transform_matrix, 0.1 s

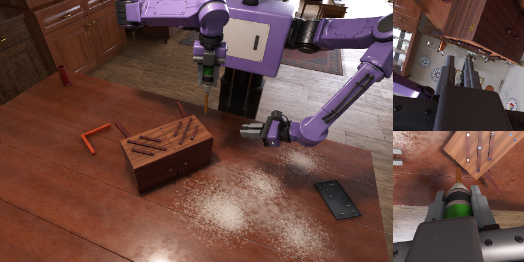R 414 -30 359, 0 0 -100, 26 -97 0, 37. L 426 123 206, -11 -90 -42, 99 -5 -16, 14. Base. Camera 1066 182 785, -68 -25 -69, -38 93 3
right matrix: 0.965 0.262 0.005 0.414 0.262 -0.965 -0.001 -0.030 0.004 0.002 -1.000 0.359; gripper: 0.037
left matrix: -0.126 0.986 -0.110 0.426 0.430 -0.046 -0.902 0.123 -0.894 -0.161 -0.418 0.206; gripper: 0.014
base: 0.000 0.000 0.000

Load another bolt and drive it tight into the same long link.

right matrix: 0.965 0.262 0.002 0.407 0.262 -0.965 -0.003 -0.052 0.001 0.003 -1.000 0.347; gripper: 0.027
left matrix: -0.208 0.971 -0.118 0.427 0.599 0.031 -0.800 0.186 -0.773 -0.237 -0.588 0.183
